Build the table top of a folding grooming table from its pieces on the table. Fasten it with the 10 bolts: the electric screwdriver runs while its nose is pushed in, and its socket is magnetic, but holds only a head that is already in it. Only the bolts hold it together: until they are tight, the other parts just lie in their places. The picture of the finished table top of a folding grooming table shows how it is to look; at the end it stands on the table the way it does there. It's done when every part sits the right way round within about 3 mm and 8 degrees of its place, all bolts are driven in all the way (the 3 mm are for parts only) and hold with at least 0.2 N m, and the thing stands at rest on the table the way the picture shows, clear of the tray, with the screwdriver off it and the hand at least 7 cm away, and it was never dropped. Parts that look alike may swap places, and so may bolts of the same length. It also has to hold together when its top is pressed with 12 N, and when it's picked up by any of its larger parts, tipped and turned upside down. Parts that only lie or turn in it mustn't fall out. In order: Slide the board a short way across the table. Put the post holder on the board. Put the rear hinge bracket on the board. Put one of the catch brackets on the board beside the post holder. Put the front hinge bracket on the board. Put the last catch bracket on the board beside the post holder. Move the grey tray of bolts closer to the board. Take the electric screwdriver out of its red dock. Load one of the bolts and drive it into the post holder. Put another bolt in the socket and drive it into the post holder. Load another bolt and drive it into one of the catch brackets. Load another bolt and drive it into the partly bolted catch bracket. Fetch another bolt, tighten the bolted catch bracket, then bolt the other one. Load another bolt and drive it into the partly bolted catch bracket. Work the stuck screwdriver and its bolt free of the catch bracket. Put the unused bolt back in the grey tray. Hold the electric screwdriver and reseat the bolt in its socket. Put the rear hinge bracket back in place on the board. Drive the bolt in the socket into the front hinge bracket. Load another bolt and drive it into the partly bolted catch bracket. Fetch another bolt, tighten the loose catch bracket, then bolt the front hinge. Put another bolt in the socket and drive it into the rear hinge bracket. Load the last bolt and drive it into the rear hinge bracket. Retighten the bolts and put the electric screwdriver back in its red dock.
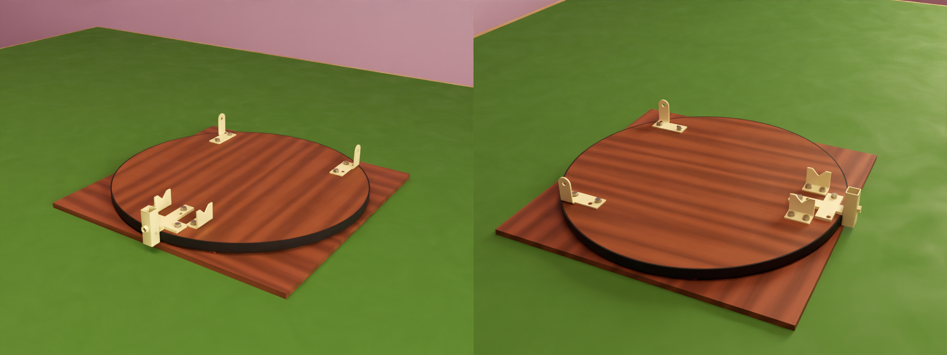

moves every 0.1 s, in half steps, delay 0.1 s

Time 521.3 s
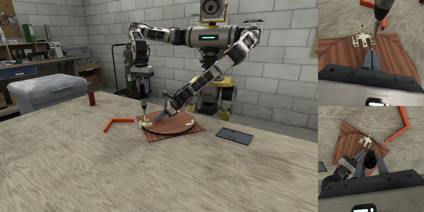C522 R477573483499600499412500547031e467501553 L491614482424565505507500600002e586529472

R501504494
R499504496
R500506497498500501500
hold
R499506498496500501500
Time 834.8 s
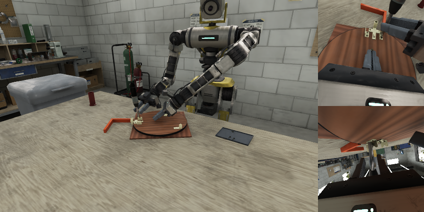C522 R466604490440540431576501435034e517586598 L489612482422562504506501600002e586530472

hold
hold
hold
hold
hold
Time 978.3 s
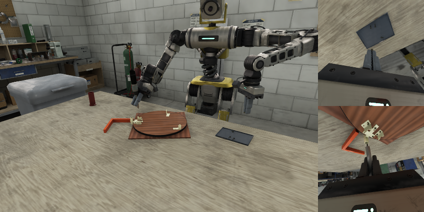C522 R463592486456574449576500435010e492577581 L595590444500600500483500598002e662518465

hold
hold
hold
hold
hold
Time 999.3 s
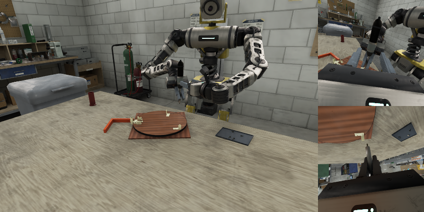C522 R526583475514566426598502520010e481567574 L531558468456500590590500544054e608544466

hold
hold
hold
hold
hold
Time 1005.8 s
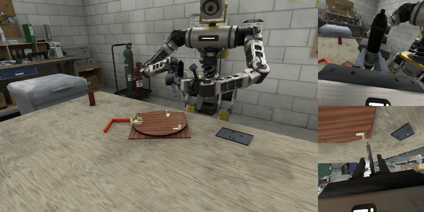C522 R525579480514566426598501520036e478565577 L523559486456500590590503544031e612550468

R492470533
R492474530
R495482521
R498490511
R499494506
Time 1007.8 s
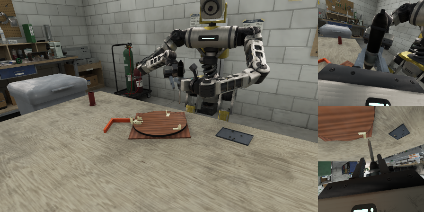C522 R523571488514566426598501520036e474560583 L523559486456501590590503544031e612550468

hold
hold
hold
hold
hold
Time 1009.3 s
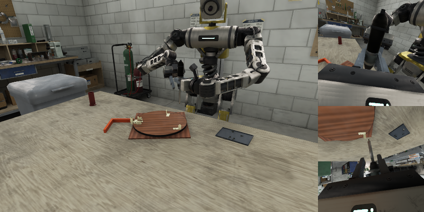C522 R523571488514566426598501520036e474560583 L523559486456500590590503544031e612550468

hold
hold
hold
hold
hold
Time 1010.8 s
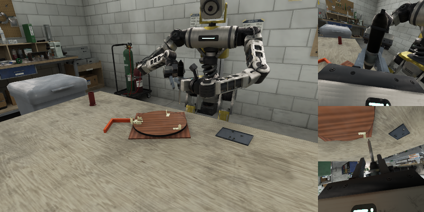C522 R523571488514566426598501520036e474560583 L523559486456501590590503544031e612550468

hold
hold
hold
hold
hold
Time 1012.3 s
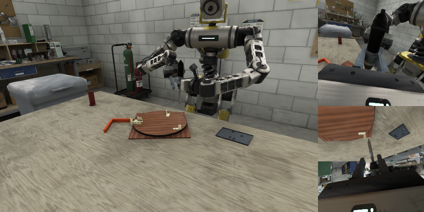C522 R523571488514566426598501520036e474560583 L523559486456500590590503544031e612550468

hold
hold
hold
hold
hold
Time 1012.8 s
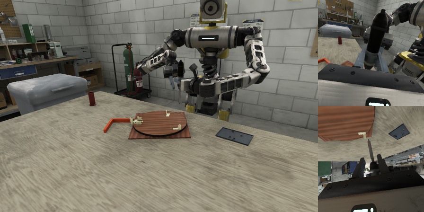C522 R523571488514566426598501520036e474560583 L523559486456500590590503544031e612550468

hold
hold
hold
hold
hold
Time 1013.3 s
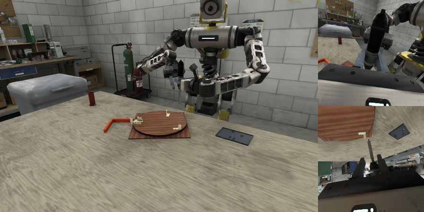C522 R523571488514566426598501520036e474560583 L523559486456500590590503544031e612550468

hold
hold
hold
hold
hold
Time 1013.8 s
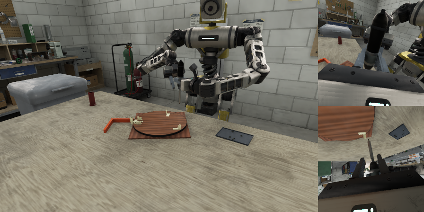C522 R523571488514566426598501520036e474560583 L523559486456500590590503544031e612550468

hold
hold
hold
R500500503 L500496500
R497500510 L500492500
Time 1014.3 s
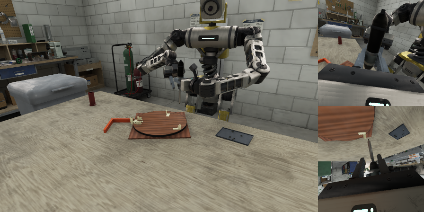C522 R523571488514566426598501520036e474560583 L523559486456500590590503544031e612550468

R496502518497500500500e499500526 L499486496
R498506524494498499500 L500480493
R498514521488498497500 L501474492
R498524511481498494500 L502470489e500480490
R501534502475498493500 L501470487
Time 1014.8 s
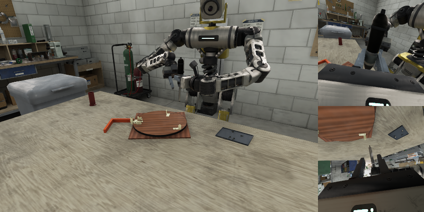C522 R522573493515562423598501521036e473560591 L523555485456500590590503544031e612548467

R504538495470498492500 L499468488
R506538491467496492500 L497472490
R506536488468496494500 L497474492
R510534480471496494500 L499484496
R513530471475498493500e536536498 L500490497
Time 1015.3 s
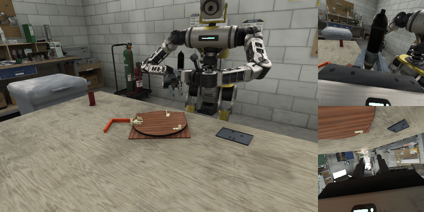C522 R523583491521539410597501523036e480563605 L522548482456501590590503544030e611544465

R513524461478498494500
R516520454481498494500
R517520453482498496500
R516518454482498496500
R516516454484498495500
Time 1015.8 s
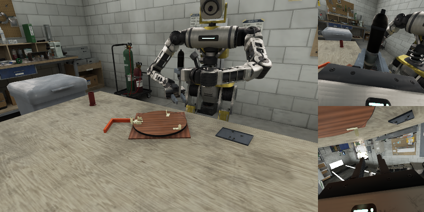C522 R527590481525519405597501525036e490574601 L522546482456501590590503544030e611543465

R516516451488500497500
R517512453492500499500
R515508457494500499500
R508504464
R507504475
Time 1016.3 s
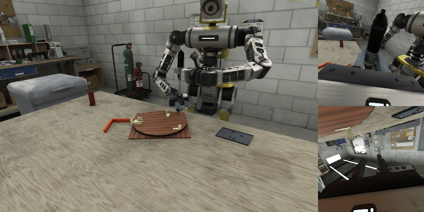C522 R531593468526507404597501526036e499581590 L522546482456500590590503544030e611543465

R502502486
R501502494
hold
hold
hold
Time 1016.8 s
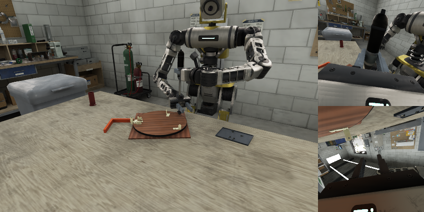C522 R532594464526507404597501526036e500581586 L522546482456500590590503544030e611543465

hold
hold
hold
hold
hold
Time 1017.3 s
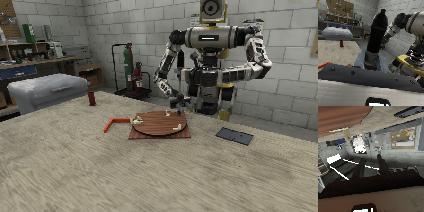C522 R532594464526508404597501526036e500581586 L522546482456500590590503544030e611543465

hold
hold
hold
hold
hold
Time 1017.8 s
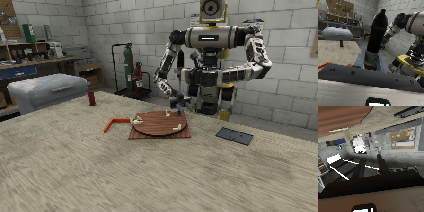C522 R532594464526508404597501526036e500581586 L522546482456500590590503544030e611543465

hold
hold
hold
hold
hold
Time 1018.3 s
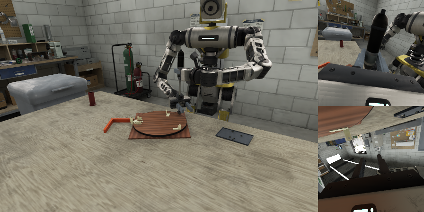C522 R532594464526508404597501526036e500581586 L522546482456500590590503544030e611543465

hold
hold
hold
hold
hold
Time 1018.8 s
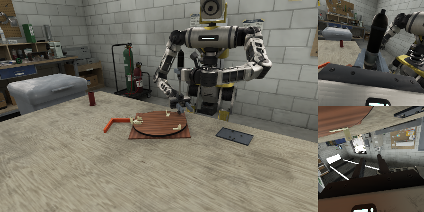C522 R532594464526508404597501526036e500581586 L522546482456500590590503544030e611543465

hold
hold
hold
hold
hold
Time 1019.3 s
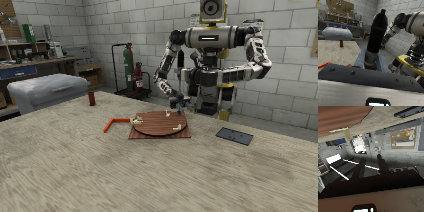C522 R532594464526508404597501526036e500581586 L522546482456500590590503544030e611543465

hold
hold
hold
hold
hold
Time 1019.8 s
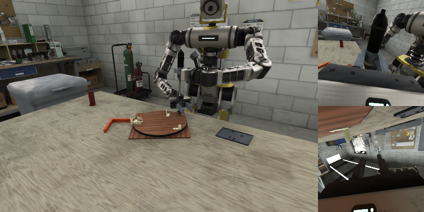C522 R532594464526508404597501526036e500581586 L522546482456500590590503544030e611543465

hold
hold
hold
hold
hold
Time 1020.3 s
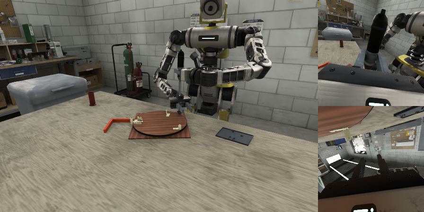C522 R532594464526508404597501526036e500581586 L522546482456500590590503544030e611543465

hold
hold
hold
hold
hold
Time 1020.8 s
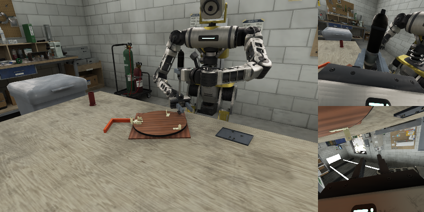C522 R532594464526508404597501526036e500581586 L522546482456500590590503544030e611543465

hold
hold
R501500502500498500500
R503500500500494500500
R504500502500490500500
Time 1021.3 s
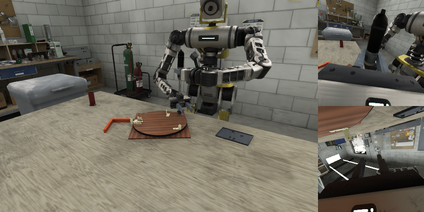C522 R532594464527507404596501527036e499581586 L522546482456500590590503544030e611543465

R508500507500482500500
R510500510500476500500
R510500510500472500500
R511500512500470500500
R509500513500470500500
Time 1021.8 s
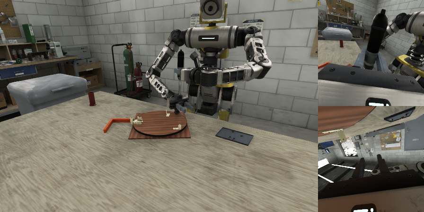C522 R534594466545507411589501545036e488574582 L522546482456500590590503544030e611543465

R509500513500470500500
R509500513500468500500
R509500513500468500500
R508500514500470500500
R509500516500470500500
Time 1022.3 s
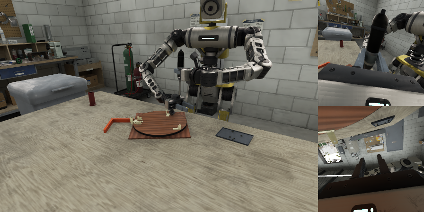C522 R537594470568507427573501568036e477563573 L522546482456500590590503544030e611543465

R508498514500468500500
R506498515500468500500
R506500515500470500500
R505502516500470500500
R503500515501470502500
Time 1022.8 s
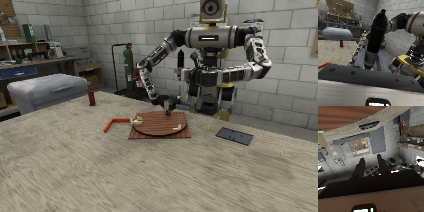C522 R538594474586507449551500586036e475557564 L522546482456500590590503544030e611543465

R502498513500470500500
R503500515498472501500
R502500513500476500500
R501500509500484500500
R501500504500490500500
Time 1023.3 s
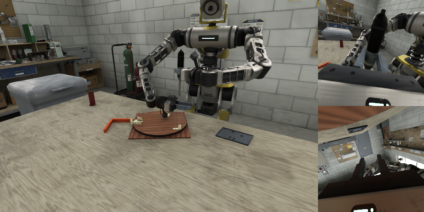C522 R539594477596507472528500596036e477554555 L522546482456500590590503544030e611543465

hold
hold
hold
hold
hold
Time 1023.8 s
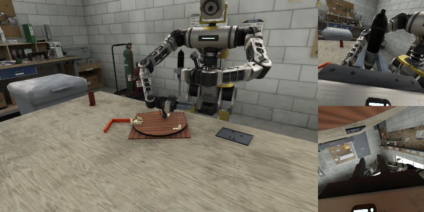C522 R539594478596507474526500597036e478554554 L522546482456500590590503544030e611543465

hold
hold
hold
hold
hold
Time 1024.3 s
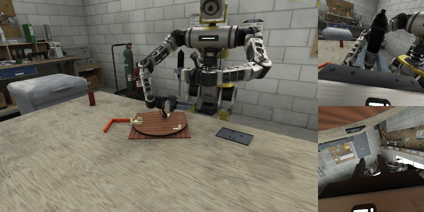C522 R539594478596507474526500597036e478554554 L522546482456500590590503544030e611543465

hold
hold
hold
hold
hold
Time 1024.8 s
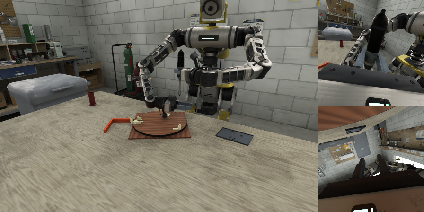C522 R539594478596507474526500597036e478554554 L522546482456500590590503544030e611543465

hold
hold
hold
hold
hold
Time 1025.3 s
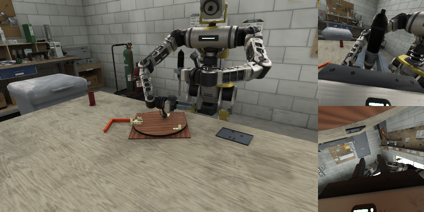C522 R539594478596507474526500597036e478554554 L522546482456500590590503544030e611543465

hold
hold
hold
hold
hold
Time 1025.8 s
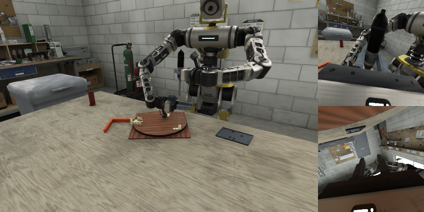C522 R539594478596507474526500597036e478554554 L522546482456500590590503544030e611543465

hold
hold
hold
hold
hold
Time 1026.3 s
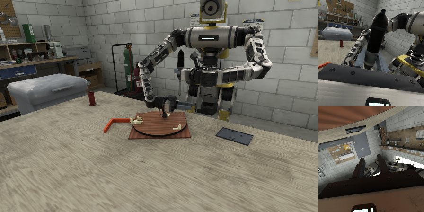C522 R539594478596507474526500597036e478554554 L522546482456500590590503544030e611543465

hold
hold
hold
hold
hold
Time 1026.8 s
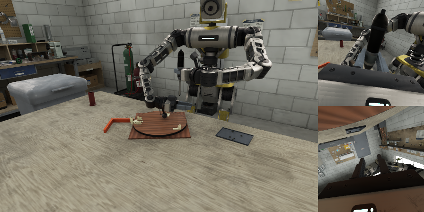C522 R539594478596507474526500597036e478554554 L522546482456500590590503544030e611543465

hold
hold
hold
hold
hold
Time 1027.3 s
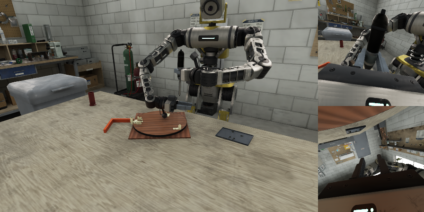C522 R539594478596507474526500597036e478554554 L522546482456500590590503544030e611543465

hold
hold
hold
hold
hold
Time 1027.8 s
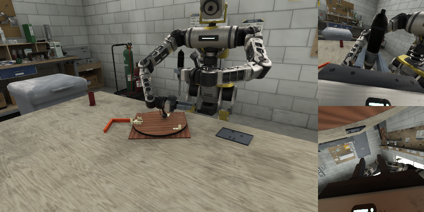C522 R539594478596507474526500597036e478554554 L522546482456500590590503544030e611543465

hold
hold
R497500500
R494498502
R488494501500498500496
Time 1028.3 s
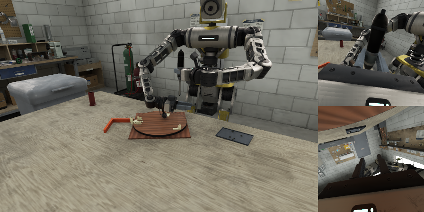C522 R538594478596507474526500597036e478554554 L522546482456500590590503544030e611543465

R480490500499498498500
R473488500499498498494
R468488501499498498500
R467486502499496498496
R468484501
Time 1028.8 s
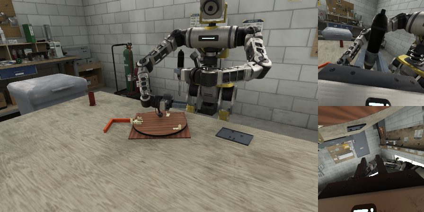C522 R532591478597506476524501597024e477552554 L522546482456500590590503544030e611543465

R468484501502496499496
R465486503500496497500
R467486502499496498497
R468486501499496498500
R471484501
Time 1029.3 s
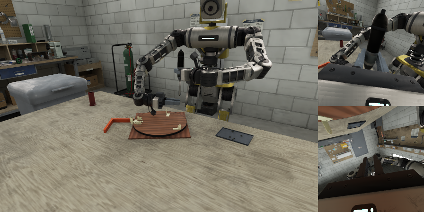C522 R523587478598505479521501598017e476550553 L522546482456500590590503544030e611543465

R478482501
R487478499500498500500
R497476500e492484499
R506478501500498500503
R510484500
